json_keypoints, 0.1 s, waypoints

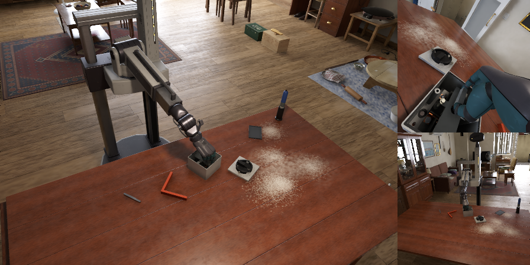R 704 170 845, 0 8 -100, 92 39 3, 14, tips 16 23 122, 15 72 123, 7 32 70, -8 29 63, -17 31 57. Base. Camera 1565 -387 1919, -65 37 -66, 47 88 3
{"arm": {"points": [704.1, 159.9, 964.3, 688.8, 163.2, 844.1, 719.8, 176.6, 845.3], "thumb": [15.6, 23.2, 121.6], "index": [15.3, 71.7, 122.8], "middle": [7.0, 32.4, 70.1], "ring": [-7.6, 28.5, 63.2], "little": [-16.9, 30.7, 57.1]}, "base": [0.0, 0.0, 0.000]}

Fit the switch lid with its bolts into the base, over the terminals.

{"arm": {"points": [703.6, 163.1, 963.0, 694.4, 169.3, 843.1, 713.1, 177.1, 843.7], "thumb": [16.3, 31.2, 119.7], "index": [16.0, 64.6, 121.8], "middle": [7.0, 31.8, 70.8], "ring": [-7.7, 28.5, 63.2], "little": [-16.7, 30.8, 57.8]}, "base": [-0.2, -0.1, 0.000]}
